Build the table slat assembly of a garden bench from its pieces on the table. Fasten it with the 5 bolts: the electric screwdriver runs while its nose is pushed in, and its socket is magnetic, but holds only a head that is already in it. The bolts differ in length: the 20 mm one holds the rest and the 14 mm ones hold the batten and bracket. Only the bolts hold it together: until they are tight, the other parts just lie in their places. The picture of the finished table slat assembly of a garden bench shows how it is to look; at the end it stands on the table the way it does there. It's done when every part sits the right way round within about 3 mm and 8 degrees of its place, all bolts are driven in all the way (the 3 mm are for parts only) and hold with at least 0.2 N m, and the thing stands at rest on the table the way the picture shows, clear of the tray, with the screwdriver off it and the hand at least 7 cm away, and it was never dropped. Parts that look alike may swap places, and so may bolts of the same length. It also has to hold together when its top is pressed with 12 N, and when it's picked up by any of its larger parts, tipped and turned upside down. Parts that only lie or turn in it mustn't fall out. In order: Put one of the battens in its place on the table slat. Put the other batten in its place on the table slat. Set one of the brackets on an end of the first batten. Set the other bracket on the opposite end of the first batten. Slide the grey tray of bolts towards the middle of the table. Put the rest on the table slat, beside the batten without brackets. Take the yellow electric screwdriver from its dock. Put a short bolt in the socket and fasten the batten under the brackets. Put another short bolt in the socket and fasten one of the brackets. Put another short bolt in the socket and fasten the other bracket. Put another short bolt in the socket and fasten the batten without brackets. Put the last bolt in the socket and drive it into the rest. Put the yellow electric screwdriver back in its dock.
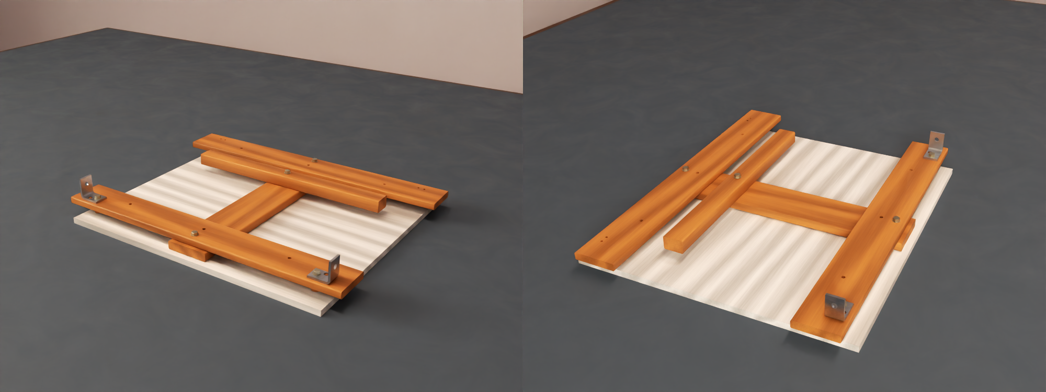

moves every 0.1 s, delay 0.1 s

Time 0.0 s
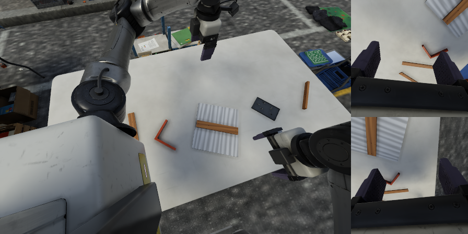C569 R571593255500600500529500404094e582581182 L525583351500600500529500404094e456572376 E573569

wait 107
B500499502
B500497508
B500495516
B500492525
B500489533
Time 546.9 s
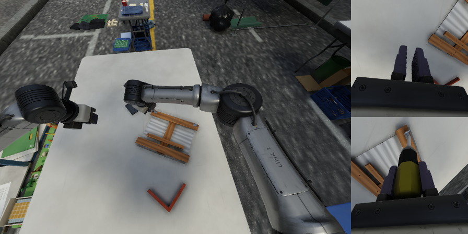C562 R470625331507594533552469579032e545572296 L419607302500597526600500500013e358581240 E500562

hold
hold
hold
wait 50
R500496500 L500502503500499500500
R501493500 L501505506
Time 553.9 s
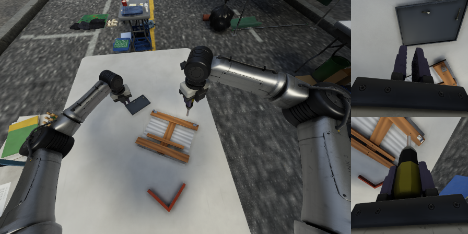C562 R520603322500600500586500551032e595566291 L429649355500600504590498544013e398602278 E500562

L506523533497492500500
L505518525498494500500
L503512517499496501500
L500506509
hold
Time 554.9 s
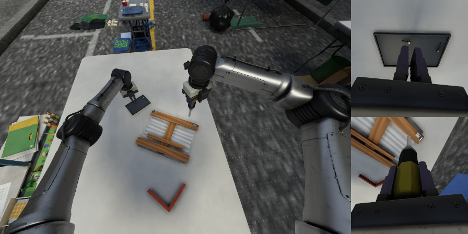C562 R521603322500600500586500551032e596566290 L431658367500600501585500553008e416600287 E500562

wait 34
L500503500
L500509500
L501516499
L501520499
L501519499
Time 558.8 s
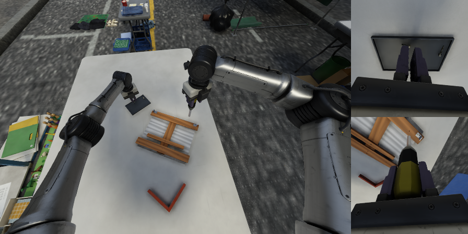C562 R521603322500600500586500551032e596566290 L431662366500600500585500553008e418602287 E500562

L500513500
L500507501
L500503501
L500502500
L500501500
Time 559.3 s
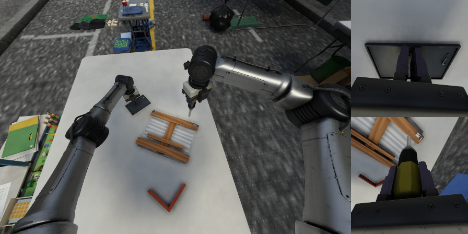C562 R521603322500600500586500551032e596566290 L431668366500600501585500553008e421603287 E500562

L500500500500500500492
hold
hold
hold
hold
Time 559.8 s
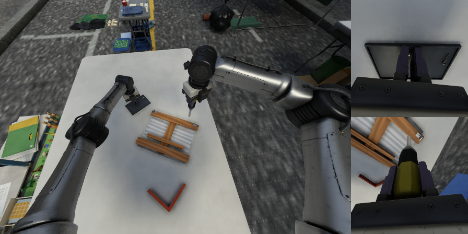C562 R521603322500600500586500551032e596566290 L431668366500600501585500553003e421604287 E500562

hold
hold
hold
hold
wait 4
L501500499
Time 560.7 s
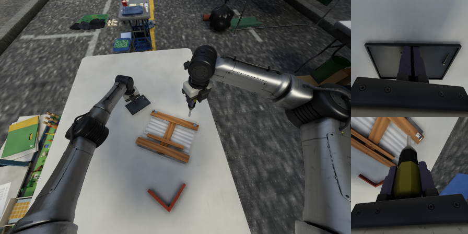C562 R521603322500600500586500551032e596566290 L431668366500600501585500553002e421604287 E500562

L502500497
L502500496
L503500496
L503500496
L502500497
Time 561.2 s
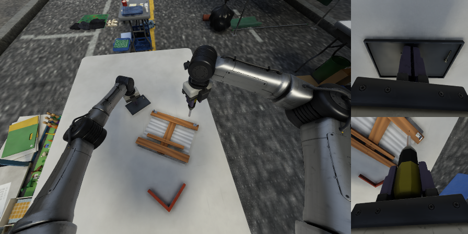C562 R521603322500600500586500551032e596566290 L433668365499600501585500552002e419605286 E500562

L501500498
hold
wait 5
L501500500500500500514
L501500500500500500507
hold
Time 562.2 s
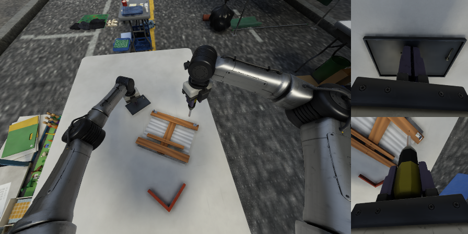C562 R521603322500600500586500551032e596566290 L433668364500600501585500553002e417606285 E500562

hold
hold
L500498501
L499496500500498500500
L499493500500494500500
L498492499500488500500e494495500
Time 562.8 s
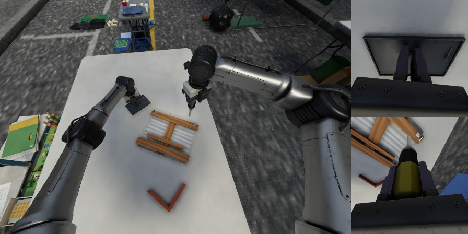C562 R521603322500600500586500551032e596566290 L433667364500600501585500553009e417605285 E500562

L498492499500481500500
L497493499500474500500
L496494498500468499500
L496495497500464500500
L495495497500463500500
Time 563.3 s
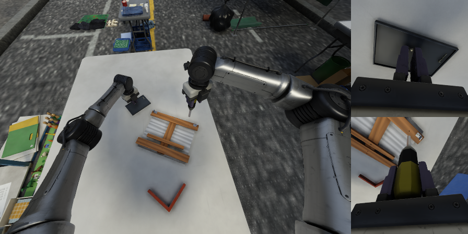C562 R521604322500600500586500551032e596567290 L432663363500600501553500585009e413605284 E500562

L495496498500463500500
L495495498500463500500e493501497
L496496498500463500500
L496495498500463500500
L496496498500465500500
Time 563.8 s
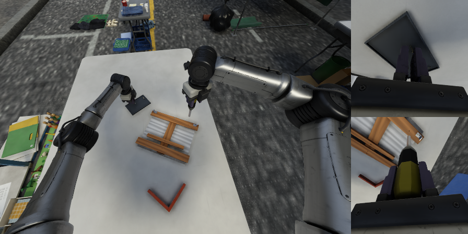C562 R521604322500600500586500551032e596567290 L430661362499600500496500600009e411606283 E500562

L496496498500471500500
L497498498500477500500
L498498499500484500500
L499499499500491500500
L500499500
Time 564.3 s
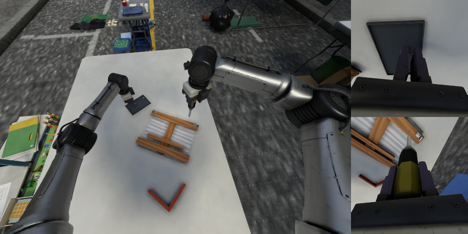C562 R521603322500600500586500551032e596567290 L428659361499600500449500586009e409608281 E500562

hold
hold
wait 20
L500501500
L499505501
L499510501
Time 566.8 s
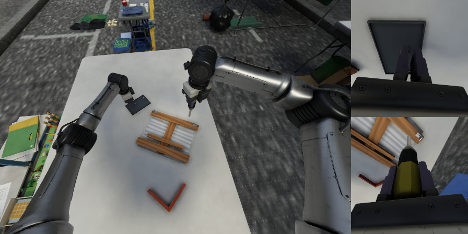C562 R521603322500600500586500551032e596567290 L428659361499600500448499585009e409608281 E500562

L500514501500499500500
L501515501
L500516501
L500514500
L500509500
